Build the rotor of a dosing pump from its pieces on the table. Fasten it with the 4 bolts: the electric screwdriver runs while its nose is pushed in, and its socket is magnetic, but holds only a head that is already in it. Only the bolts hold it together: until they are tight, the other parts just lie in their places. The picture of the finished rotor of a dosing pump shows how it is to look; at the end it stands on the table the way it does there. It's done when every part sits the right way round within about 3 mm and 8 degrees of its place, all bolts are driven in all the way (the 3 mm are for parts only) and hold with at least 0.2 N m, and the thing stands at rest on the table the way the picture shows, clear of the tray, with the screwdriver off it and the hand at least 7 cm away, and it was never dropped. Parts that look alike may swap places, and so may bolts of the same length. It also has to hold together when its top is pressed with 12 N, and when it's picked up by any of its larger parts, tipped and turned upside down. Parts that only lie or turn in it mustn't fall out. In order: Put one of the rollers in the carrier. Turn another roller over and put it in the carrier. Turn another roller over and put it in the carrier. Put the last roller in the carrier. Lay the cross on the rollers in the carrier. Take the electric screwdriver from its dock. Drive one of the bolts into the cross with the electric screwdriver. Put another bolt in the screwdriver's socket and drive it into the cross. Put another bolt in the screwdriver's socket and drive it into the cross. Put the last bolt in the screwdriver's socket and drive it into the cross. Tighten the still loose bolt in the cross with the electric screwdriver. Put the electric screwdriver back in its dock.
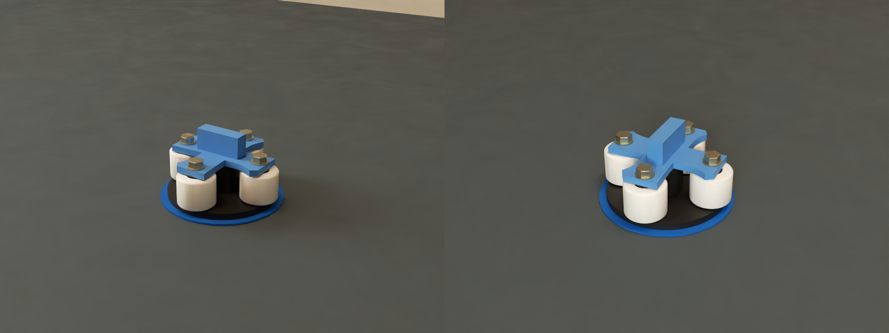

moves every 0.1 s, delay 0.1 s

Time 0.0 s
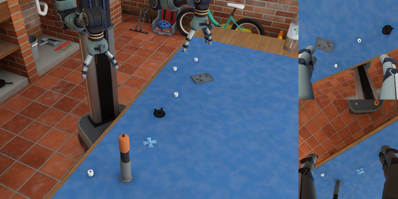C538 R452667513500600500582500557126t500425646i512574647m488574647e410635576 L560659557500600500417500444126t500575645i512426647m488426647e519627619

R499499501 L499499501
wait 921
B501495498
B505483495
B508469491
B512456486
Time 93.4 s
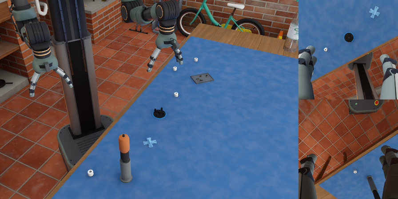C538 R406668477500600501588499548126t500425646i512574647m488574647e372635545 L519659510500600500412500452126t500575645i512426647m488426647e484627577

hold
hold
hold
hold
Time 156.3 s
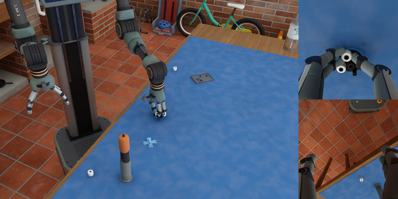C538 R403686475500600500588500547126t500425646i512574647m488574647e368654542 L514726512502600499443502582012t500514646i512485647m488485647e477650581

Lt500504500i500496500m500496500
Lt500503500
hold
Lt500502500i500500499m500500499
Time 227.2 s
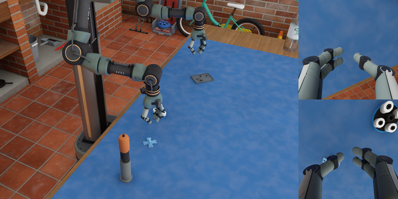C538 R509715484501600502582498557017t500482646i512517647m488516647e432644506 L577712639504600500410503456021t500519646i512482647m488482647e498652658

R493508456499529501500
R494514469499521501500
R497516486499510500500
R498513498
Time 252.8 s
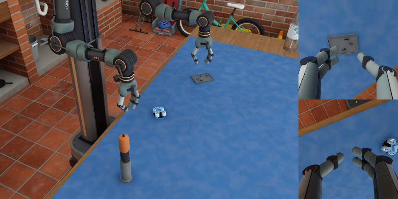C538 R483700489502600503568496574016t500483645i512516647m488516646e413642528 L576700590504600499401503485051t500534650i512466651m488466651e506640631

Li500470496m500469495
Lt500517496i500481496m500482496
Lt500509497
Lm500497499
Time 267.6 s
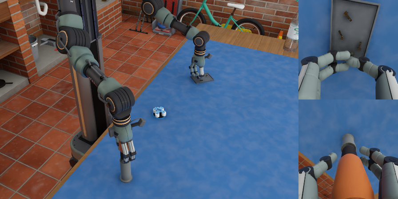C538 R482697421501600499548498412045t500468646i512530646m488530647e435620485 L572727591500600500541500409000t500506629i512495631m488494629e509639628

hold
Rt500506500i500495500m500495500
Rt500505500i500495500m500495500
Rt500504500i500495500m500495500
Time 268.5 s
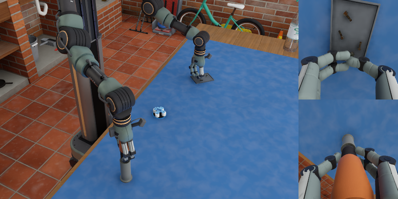C538 R483697421501600499548498412025t500478646i512521647m488521647e436620485 L572727591500600500541500409000t500506629i512495631m488494629e509639628

Rt500521491i500485494m500486494 L499491500
Rt500526488i500481492m500481492 L499488500499501500500
R498502502m500482493 L498485498498503500500
R498492502i500481493m500482493 L496481495497507499500
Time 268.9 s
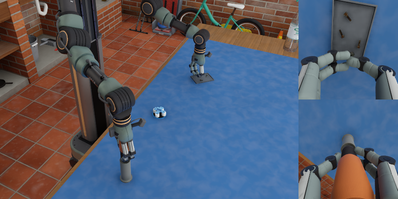C538 R483697421501600499548498412022t500480645i512520646m488519646e435620485 L571724591501600500541499409000t500506629i512495631m488494629e507639630

R498479502 L494477491495510499500
R499462501m500481493 L492476490493513499500
R498451502 L491476490491515498500
R499449503 L490480489490518498500
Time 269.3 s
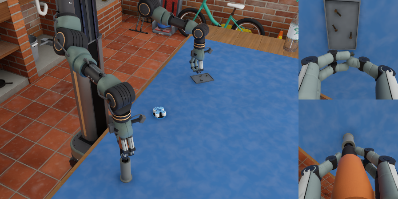C538 R482690421501600499548499412022t500481645i512520646m488519646e432621484 L570715587501600493528493404000t500506629i512495631m488494629e502641632

R500451504 L490483486489521497500
R504455510502500499500 L491485484488522497500
R509462520504500498500 L490486484488523498500
R515474534507500496500 L489485485488523498500
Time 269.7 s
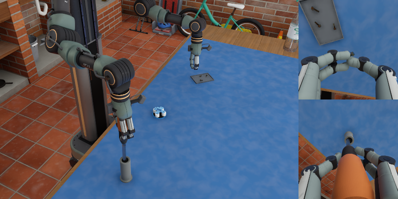C538 R483670423502600500548499412022t500481645i512520646m488519646e427618481 L565707580501597477499477403000t500506629i512495631m488494629e498642635

R520485546509500495500 L488486485488522497500
R522491552510500494500 L488486485488521497500
R523493554510500493500 L488485484488522497500
R523493553510500493500i500480492 L489484484488523497500
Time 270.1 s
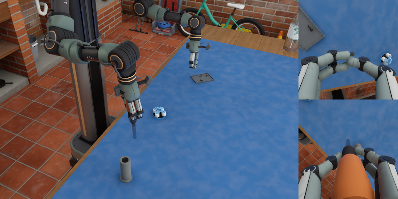C538 R491663440508599511548506412022t500481645i512520646m488519646e425621484 L560701573495592462468462413000t500506629i512495631m488494629e496642637

R523493551510500494500 L489485483488523498500
R523493550510500494500 L490486483488522498500
R523493550509501494500 L490486483488522498500
R523492551510501493500 L490485483488523497500
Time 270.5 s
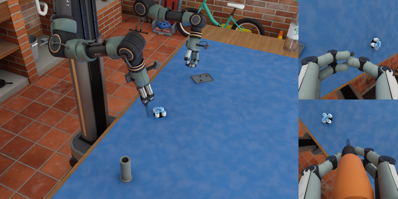C538 R501661461517596524549513414022t500481645i512520646m488519646e427626490 L556695565484585450441451436000t500506629i512495631m488494629e498642636

R522492551510500493500 L490486483488522497500
R522492550509500494500 L488489483489520498500
R522493551509500494500 L488491482490519498500
R523494551510500493500 L489494483491517498500
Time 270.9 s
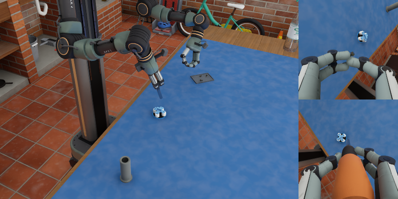C538 R511658483526589537550520416022t500481645i512520646m488519646e431632500 L551690558470577444423445467000t500506629i512495631m488494629e502641632

R524494551510500493500 L490496484491515498500
R523493551510500494500 L491499487494510499500
R522493550509500494500 L493503491497506499500
R519493545508500494500 L494505494
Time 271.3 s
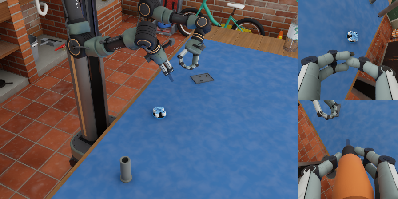C538 R521656504533581549552527419022t500481645i512520646m488519646e438638514 L547688551460571443417445490000t500506629i512495631m488494629e504640626

R516493538507500495500 L495504494499501500500
R508495522504500497500 L497502497
R502497507
hold
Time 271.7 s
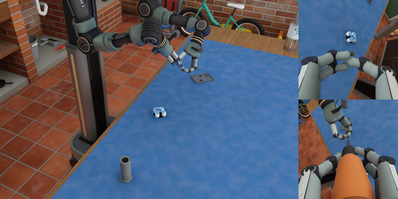C538 R528654520538574556554531422022t500481645i512520646m488519646e442639526 L545690548458570443417445493000t500506629i512495631m488494629e503639624

hold
hold
L499499501
hold
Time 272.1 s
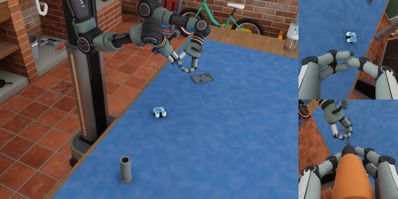C538 R528654519539573556554531422022t500481645i512520646m488519646e442639526 L545690548458570443417445493000t500506629i512495631m488494629e503639624

hold
hold
hold
hold
hold
hold
hold
hold
hold
hold
hold
hold
hold
Rt500523489
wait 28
Rt500523490
hold
hold
hold
Ri500479492
hold
hold
hold
hold
hold
hold
hold
hold
hold
Li500504498
hold
hold
hold
hold
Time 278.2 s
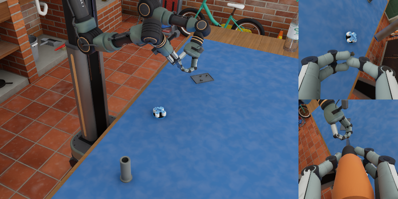C538 R528654519539573556554531422022t500481645i512520646m488519646e442639526 L545690548458570443417445493000t500506630i512495631m488494629e503639624

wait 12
Lt500498499
hold
hold
hold
hold
hold
hold
hold
hold
R499499501500501500500
R502501503502504503500
R505504506504508507500m500481492
R507507509506513511500
R506510511508517513500
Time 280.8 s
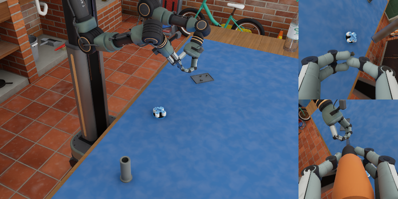C538 R529655520538573556548536420021t500481645i512520646m488519646e444639528 L545690548458571443417445493000t500506630i512495631m488494629e503639624

R504510511507516512500
R502507508505512509500i500479491
R500503504503507505500
hold
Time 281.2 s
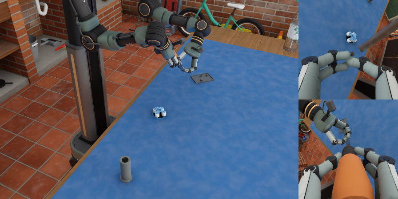C538 R532660524538574555523550417021t500481645i512520646m488519646e445639533 L546690548458570443417445493000t500506630i512495631m488494629e503639624

hold
hold
hold
hold
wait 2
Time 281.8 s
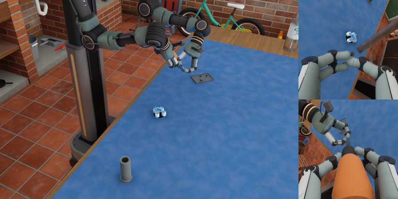C538 R532660525538574555520552417021t500481645i512520646m488519646e445640534 L545690548458570443417445493000t500506630i512495631m488494629e503639624

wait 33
L498497500
L498496499
L497496498
hold
L498497499i500504497
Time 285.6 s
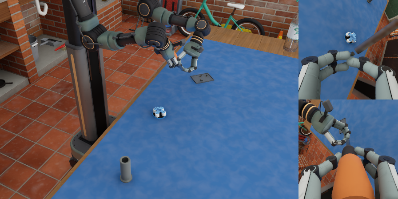C538 R532660525538574555520552417021t500481645i512520646m488519646e445640534 L545689548458571443417445493000t500506630i512495631m488494629e503639623

hold
L499498499
hold
Rt500522490 L499498500
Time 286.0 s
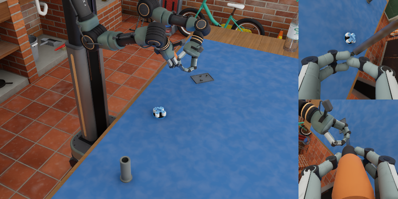C538 R532660525538574555520552417021t500481645i512520646m488519646e445640534 L545689547458571443417445493000t500506630i512495631m488494629e503639623

hold
L499498500
L498498500
L498498499
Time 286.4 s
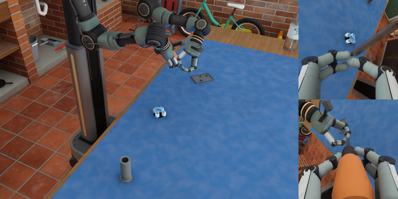C538 R532660525538574555520552417021t500481645i512520646m488519646e445640534 L545689547458571443417445493000t500506630i512495631m488494629e503639623

L498498499
R499499501
L499497500
hold
